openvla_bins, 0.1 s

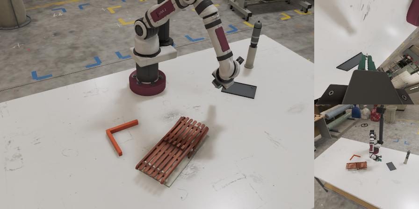R 256 -83 1272, 4 16 99, -63 -76 15, 6. Camera 827, 0 -78 -63

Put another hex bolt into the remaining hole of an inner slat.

121 132 120 137 146 129 0
